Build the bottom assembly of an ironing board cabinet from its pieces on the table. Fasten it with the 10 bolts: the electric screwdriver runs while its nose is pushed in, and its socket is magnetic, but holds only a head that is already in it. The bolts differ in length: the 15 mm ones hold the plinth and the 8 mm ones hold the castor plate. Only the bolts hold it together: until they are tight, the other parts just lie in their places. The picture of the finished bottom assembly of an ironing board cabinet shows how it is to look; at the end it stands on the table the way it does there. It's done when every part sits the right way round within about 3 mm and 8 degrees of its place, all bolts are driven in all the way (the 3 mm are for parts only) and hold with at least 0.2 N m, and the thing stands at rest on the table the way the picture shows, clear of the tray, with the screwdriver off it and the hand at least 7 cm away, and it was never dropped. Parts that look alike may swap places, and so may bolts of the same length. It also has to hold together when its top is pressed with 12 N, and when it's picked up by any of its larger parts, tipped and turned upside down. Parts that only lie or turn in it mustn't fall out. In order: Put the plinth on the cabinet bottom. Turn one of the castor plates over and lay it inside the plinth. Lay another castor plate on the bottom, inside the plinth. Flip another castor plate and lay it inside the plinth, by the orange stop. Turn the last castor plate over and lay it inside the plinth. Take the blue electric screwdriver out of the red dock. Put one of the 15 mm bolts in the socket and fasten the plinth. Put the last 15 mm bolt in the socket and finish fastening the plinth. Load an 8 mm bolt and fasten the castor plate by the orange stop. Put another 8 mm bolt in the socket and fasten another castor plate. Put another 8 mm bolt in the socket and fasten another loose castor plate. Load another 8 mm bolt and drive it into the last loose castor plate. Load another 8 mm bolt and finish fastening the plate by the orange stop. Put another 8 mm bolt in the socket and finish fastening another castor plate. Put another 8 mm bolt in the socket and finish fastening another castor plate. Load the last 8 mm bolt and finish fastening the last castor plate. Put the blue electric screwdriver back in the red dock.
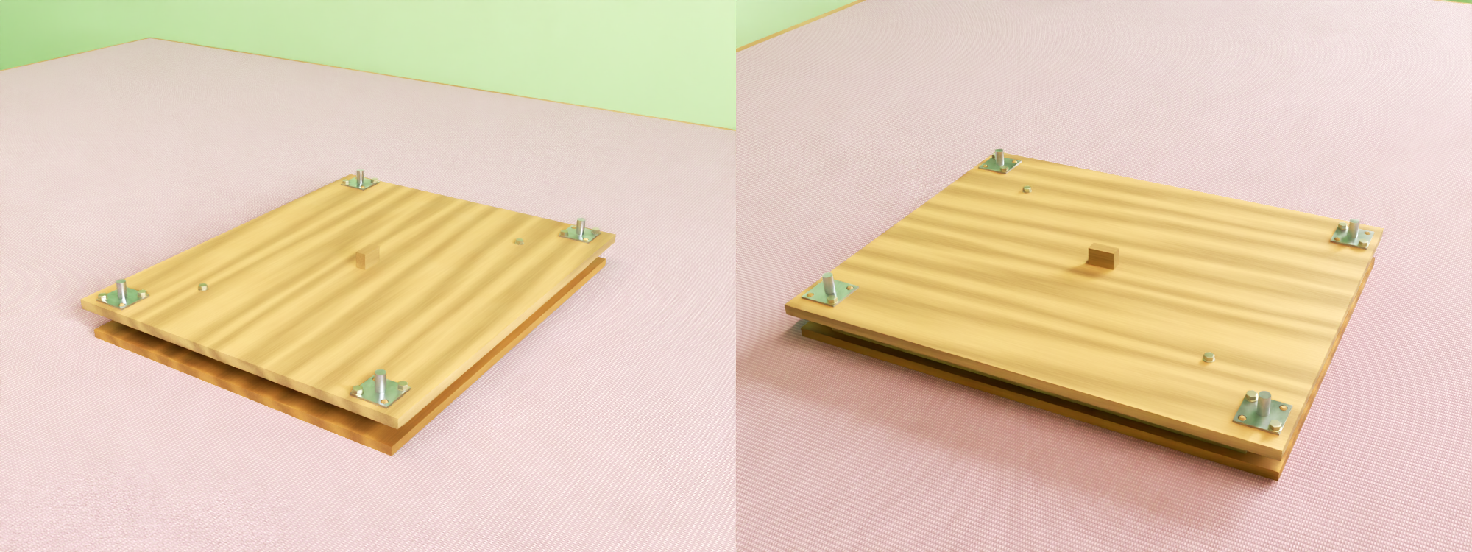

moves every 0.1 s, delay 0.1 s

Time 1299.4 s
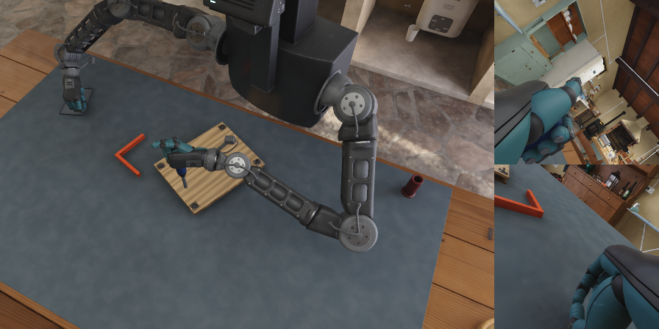C557 R337787498506598481510480402000t518538606i520551608m507544567r490541560e399692533 L440707409435494576576506565000t555400578i522467564m505468567r489470565e568734350

R524499470490483499500
R523498470490483499500
R523498470490484499500
R523497471490484500500
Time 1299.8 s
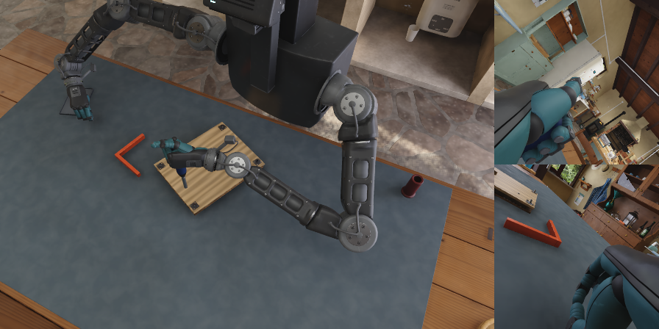C557 R347786485513595470532467411000t518538606i520551608m507544567r490541560e398694531 L440707409435494576576506565000t555400578i522467564m505468567r489470565e568734350

R523497472489483500500
R524496472489483500500t501502499
R524496471489484500500
R525496471489484501500
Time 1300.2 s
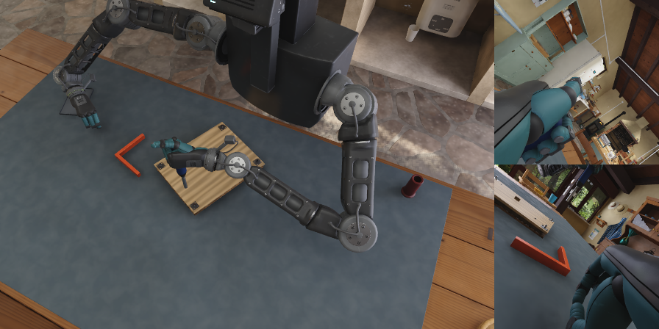C557 R357785473521589460552455427000t518538606i520551608m507544567r490541560e397697529 L440707409435494576576506565000t555400578i522467564m505468567r489470565e568734350

R525497472489484501500
R526497472489484501500
R525497472489484501500
R525496471489485501500
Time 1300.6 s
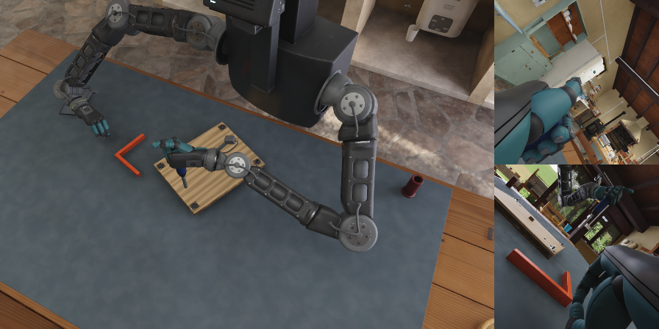C557 R368783461529583452567447449000t518538606i520551608m507544567r490541560e395701525 L440707409435494576576506565000t555400578i522467564m505468567r489470565e568734350

R525495471489485501500
R526495472488484501500
R527496472488484501500e496508485
R527496472488485501500
